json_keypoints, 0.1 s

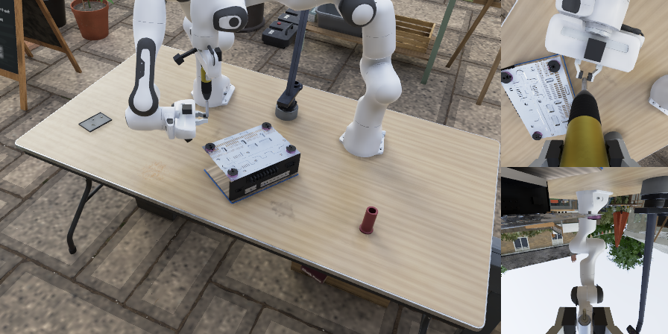R 404 -189 177, -50 86 0, -86 -50 0, 14. L 400 -181 372, -1 0 -100, -71 -71 0, 37. Camera 1611 505 1215, -68 -28 -68, -42 91 5
{"right": {"points": [464.6, -292.4, 176.6, 418.6, -180.3, 176.8, 389.5, -197.3, 176.8]}, "left": {"points": [400.6, -181.5, 492.0, 379.9, -201.0, 372.0, 420.0, -160.9, 372.0]}}

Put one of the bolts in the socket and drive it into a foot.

{"right": {"points": [466.6, -296.5, 176.6, 420.7, -184.3, 176.8, 391.6, -201.3, 176.8]}, "left": {"points": [400.5, -181.3, 496.0, 392.9, -188.0, 376.0, 407.1, -173.9, 376.0]}}
